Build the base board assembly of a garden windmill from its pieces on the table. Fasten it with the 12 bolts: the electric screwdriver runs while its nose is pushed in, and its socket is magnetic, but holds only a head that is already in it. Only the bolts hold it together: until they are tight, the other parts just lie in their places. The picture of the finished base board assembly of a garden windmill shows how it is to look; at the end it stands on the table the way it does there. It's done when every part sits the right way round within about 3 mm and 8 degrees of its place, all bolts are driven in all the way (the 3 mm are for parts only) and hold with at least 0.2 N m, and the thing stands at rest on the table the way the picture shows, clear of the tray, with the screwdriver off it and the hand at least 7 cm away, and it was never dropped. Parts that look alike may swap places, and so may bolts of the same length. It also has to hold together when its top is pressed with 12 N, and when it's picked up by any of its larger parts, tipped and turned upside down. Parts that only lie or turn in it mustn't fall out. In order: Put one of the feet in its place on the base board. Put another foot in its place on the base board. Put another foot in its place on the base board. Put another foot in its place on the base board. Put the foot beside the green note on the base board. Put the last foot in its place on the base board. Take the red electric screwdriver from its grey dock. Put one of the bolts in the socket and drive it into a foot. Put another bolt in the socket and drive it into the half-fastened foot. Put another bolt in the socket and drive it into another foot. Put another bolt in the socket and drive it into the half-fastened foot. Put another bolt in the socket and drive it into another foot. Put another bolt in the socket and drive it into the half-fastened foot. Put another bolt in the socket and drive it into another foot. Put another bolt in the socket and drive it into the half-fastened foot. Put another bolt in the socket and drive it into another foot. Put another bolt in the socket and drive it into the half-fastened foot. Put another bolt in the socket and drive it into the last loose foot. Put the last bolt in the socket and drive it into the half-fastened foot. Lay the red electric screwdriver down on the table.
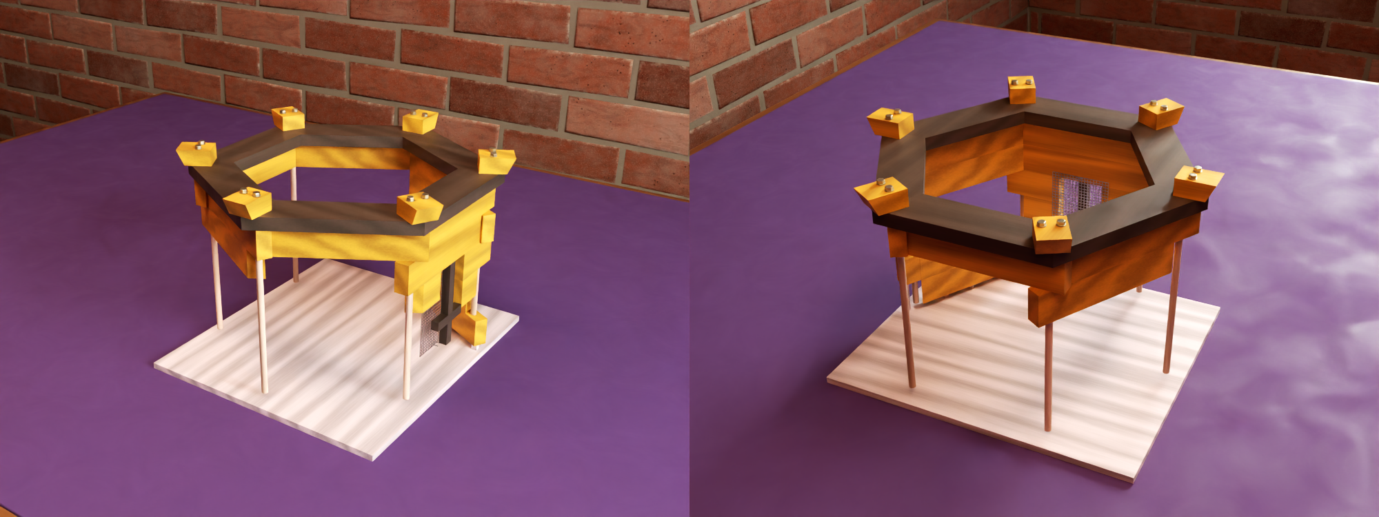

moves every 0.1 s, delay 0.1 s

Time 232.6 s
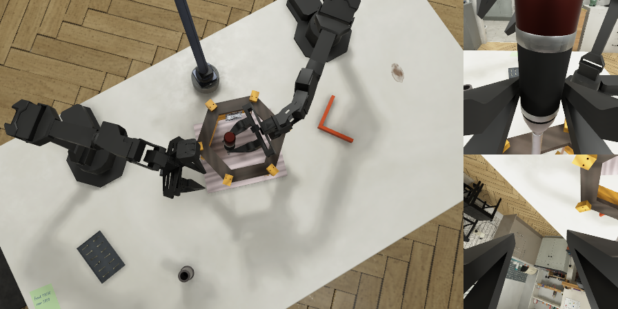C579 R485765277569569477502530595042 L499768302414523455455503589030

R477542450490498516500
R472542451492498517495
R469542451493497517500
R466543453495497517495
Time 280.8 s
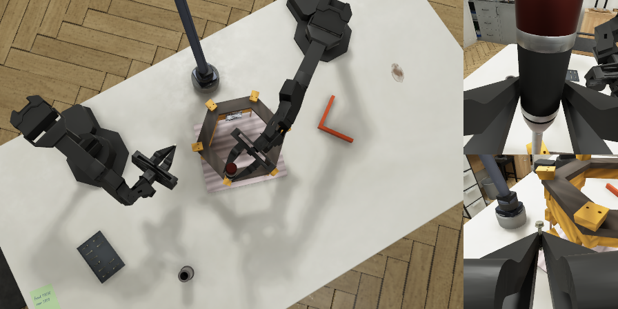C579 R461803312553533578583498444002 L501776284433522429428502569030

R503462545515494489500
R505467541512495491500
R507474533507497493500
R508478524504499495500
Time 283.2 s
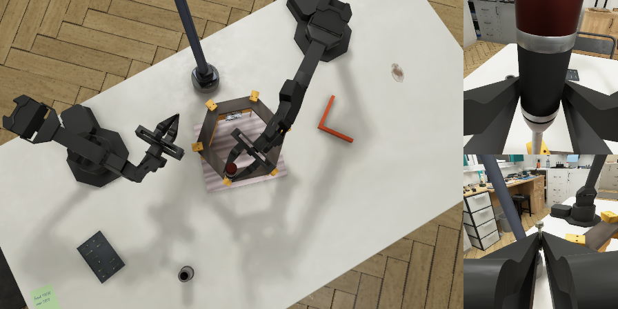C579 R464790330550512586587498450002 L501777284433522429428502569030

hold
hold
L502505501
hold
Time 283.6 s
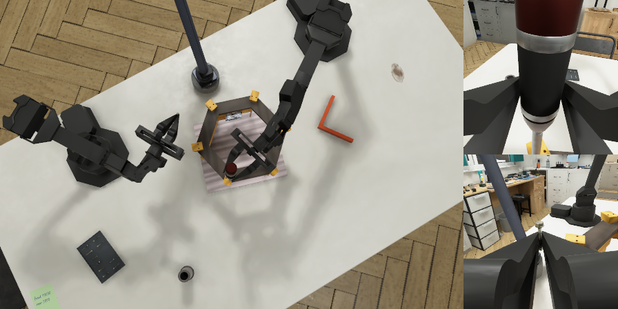C579 R464790330550512586587498450002 L501777284433522429428502569030

hold
hold
hold
hold
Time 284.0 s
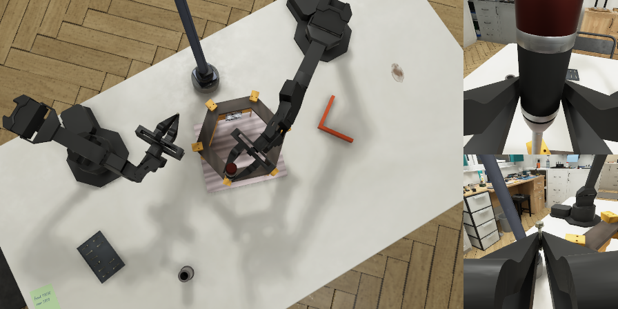C579 R464789330550512586587498450002 L501777284433522429428502569030

hold
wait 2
L501504502
hold
hold
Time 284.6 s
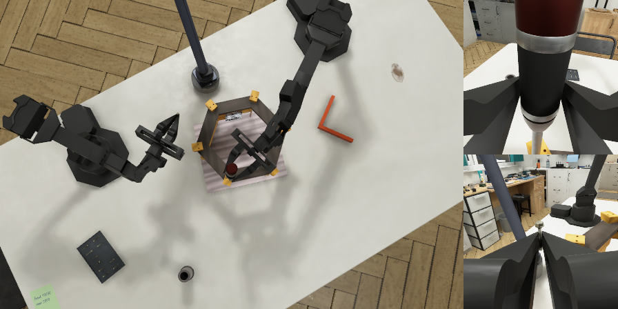C579 R464789330550512586587498450002 L501777284433522429427502569030

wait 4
L500496501500499500500
L499482501498498501500
L498473501497497502500
L498473503
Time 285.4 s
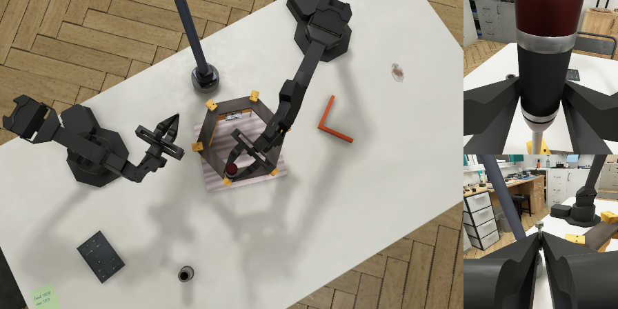C579 R464789330550512586587498450002 L501777284434522428427501568030

R501492501 L497474504
L498471503496500502500
L499469503
L500466503
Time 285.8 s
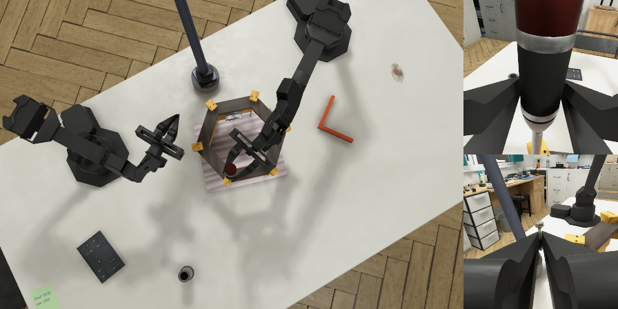C579 R464789330550512586587498450002 L501776284435523427426502567030

L500468503
L499467502496501502500
L499467502
L499468502
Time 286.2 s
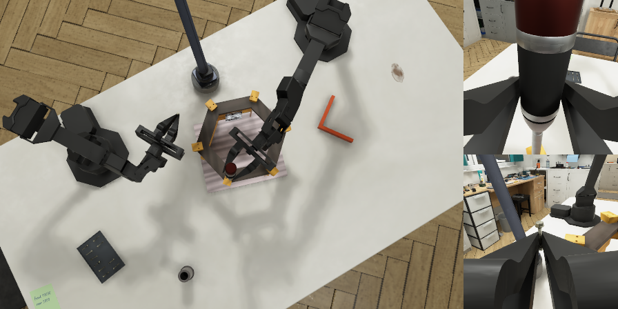C579 R464789331550512586587498450002 L501772284435523428426501567030

L500472502
L500475502
hold
hold
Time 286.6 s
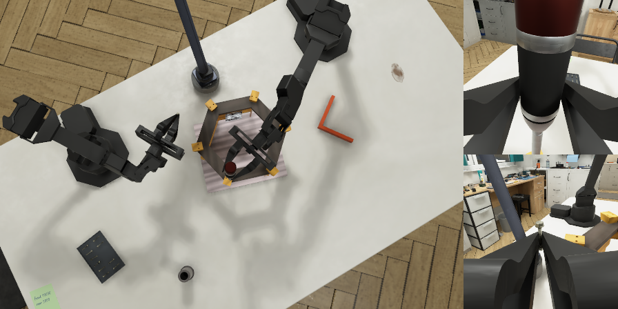C579 R464789331550512586587498450002 L500768284435522428426502567030

hold
L500481502497500502500
hold
hold
hold
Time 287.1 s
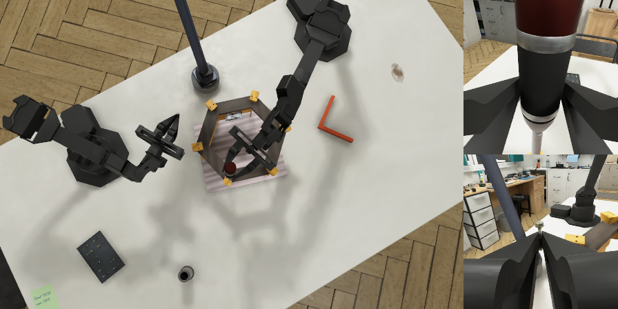C579 R464789331550512586587498450002 L500768284435523428426502568030

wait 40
L501482503
hold
hold
hold
hold
hold
hold
hold
hold
hold
hold
hold
R500493501500501498500 L500481503
R500494501500507498500 L496475506497501502500
R500496502501515498500 L489466510497504502500
R499498503501518499500 L474459522497508502500
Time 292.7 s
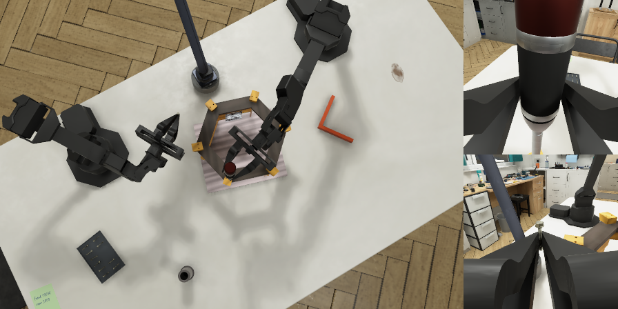C579 R465789330552512585586497448002 L500768284435523428426502568030

R498500503501516499500 L459457534497512502500
R498499502501511499500 L449458545497515502500
L444460552497518502500
L446462556497518502500
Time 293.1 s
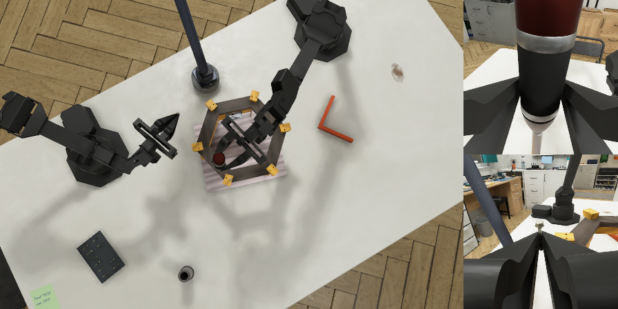C579 R464790331565512575575497434002 L491760291428523435433501575030

L451462558497518503500
L459454564496517504500
L466447570494517505500
L472452567494515505500
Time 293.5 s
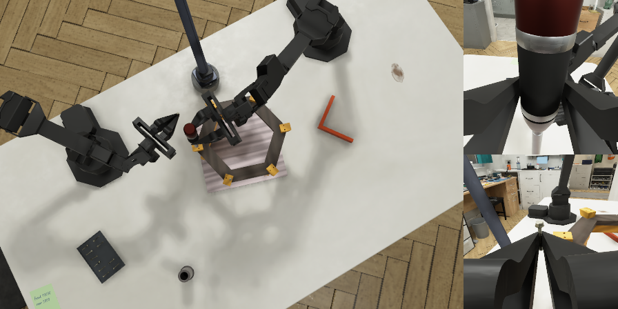C579 R464790331567512573574497433002 L473755308416524451450501586030

L479457560494512505500
L488468548496508505500
L496478534
L502479523
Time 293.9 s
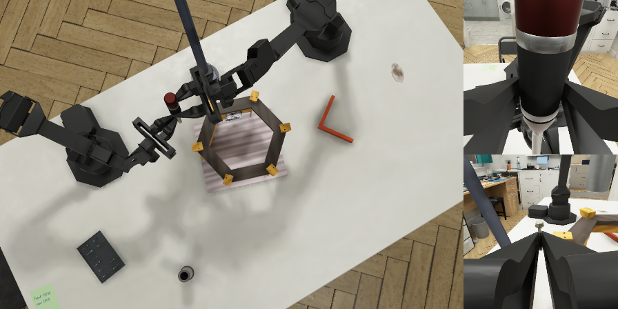C579 R464790331567512573574497433002 L462751324410523464463502593030

L507475517
L508472515
L509471514
L508471514
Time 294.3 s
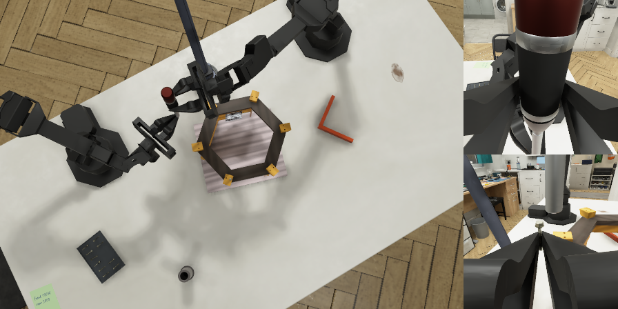C579 R464790331567512573574497433002 L461755328409524465464502593030

L508471513
hold
hold
hold
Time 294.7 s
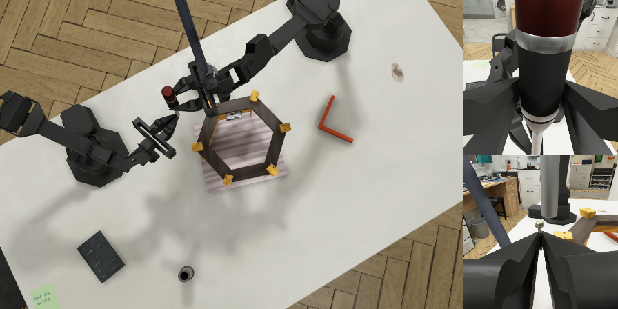C579 R464790331567512573574497433002 L461756329409524465464502593030

hold
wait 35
L507469510
L507470511
L507471512
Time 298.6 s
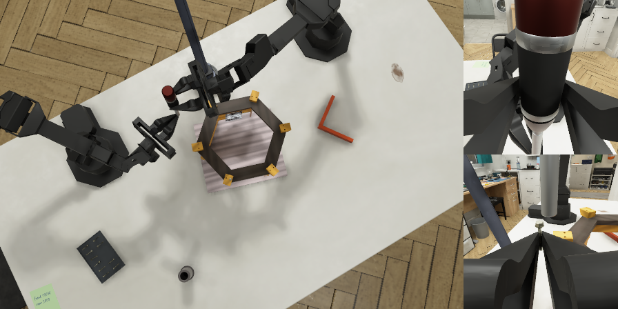C579 R464790331567512573574498433002 L461756329409523465464502593030

L506471513
L506471513
L506471512
L507471511
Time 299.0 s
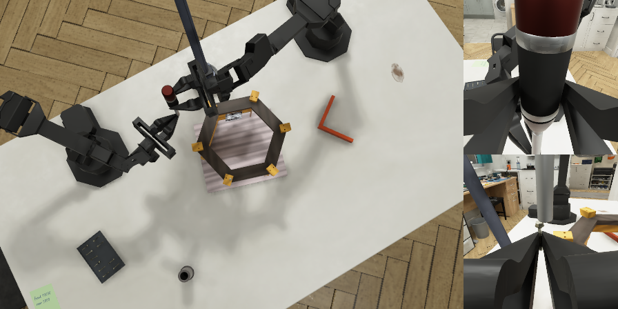C579 R464790331567512573574498433002 L461757330409524465464502593030

L508472511
L508472510
L508473510
L507474509
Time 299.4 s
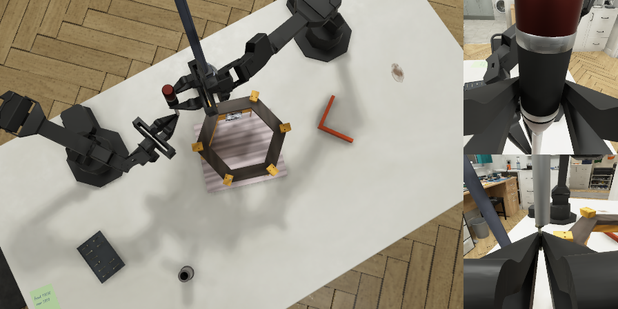C579 R464790331567512573574498433002 L461758330409523465464502593030

L506474510
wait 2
L505473510
L505473511
hold
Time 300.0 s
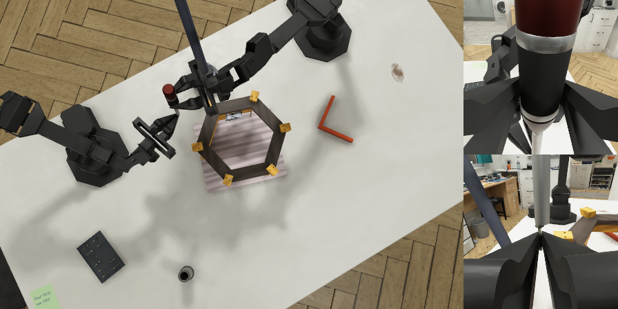C579 R464790331567512573574498433002 L461758331409522464464502593030

L504473511
L505474510
hold
R500495500 L506474509
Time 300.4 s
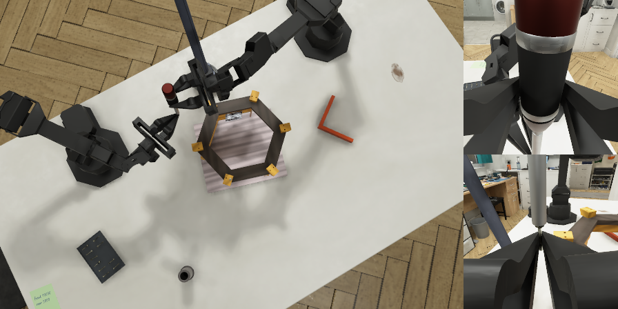C579 R464790331567512573574498433002 L461758331409523465464502593030

L507474509
L507475509
L507476509
hold
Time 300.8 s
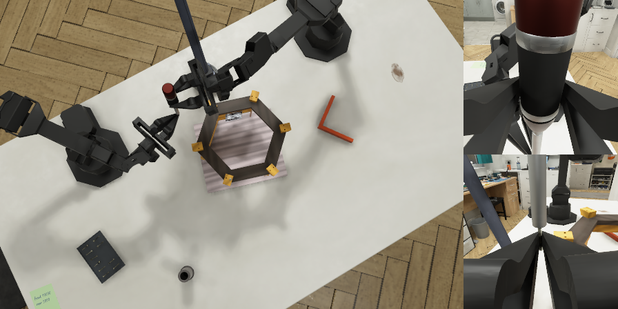C579 R464790331567512573574498433002 L461758331409522464464503593030

hold
hold
hold
hold
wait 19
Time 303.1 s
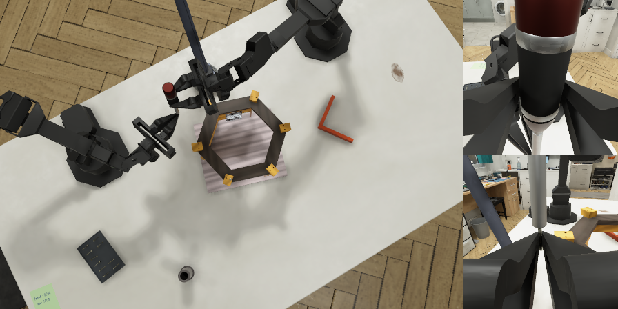C579 R464790331567512574574498433002 L461758332409522464464503593030

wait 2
R500494499500500498515 L507474508
R500494500500500498514 L507470508497500505500
R499493500 L508468509
hold
R498493498 L508467509496500505500
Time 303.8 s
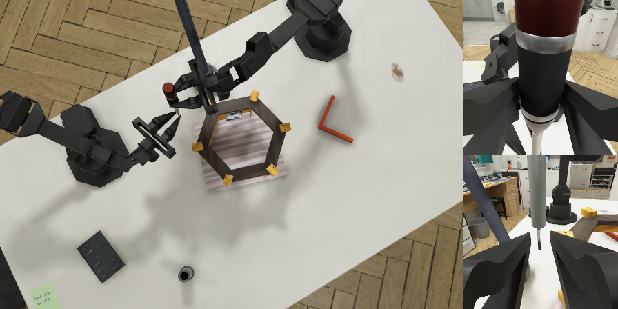C579 R464790331567512574574498433016 L461759332409522464464503593030

R494494494
R492494492
R491494492
R491494490499500499495
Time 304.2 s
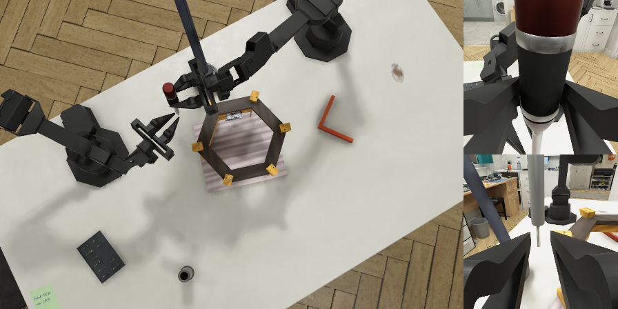C579 R463790329567512574574497433016 L461759332409522464464503593030

R490495485498500499500
R491502473494502502495
R494513460489504506497
R498524448485506511500
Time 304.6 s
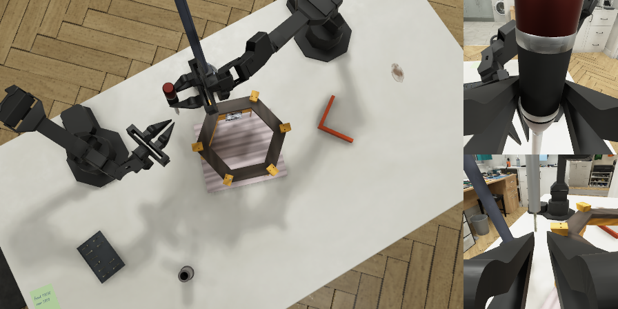C579 R460791324567515573574497433007 L461759332409522464464503593030

R501534441482507514506
R501536438481507515500
R500535437480507515500
R497534436480507515500
